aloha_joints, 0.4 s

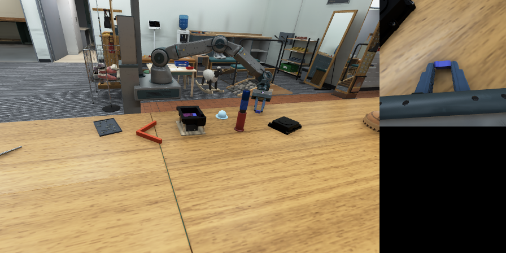R joints 22 69 -11 56 -37 69 -62, 567 -432 18, -43 -57 -70, -80 60 1, 27. Torso joints 454. Base. Camera -177 -1334 458, 29 83 -47, 95 -30 6
[0.383, 1.211, -0.191, 0.983, -0.643, 1.204, -1.080, 0.25, 0.454, 0.000, 0.000, 0.000]

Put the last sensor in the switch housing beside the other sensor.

[0.411, 1.160, -0.167, 1.020, -0.603, 1.167, -1.058, 0.20, 0.454, 0.000, 0.000, 0.000]
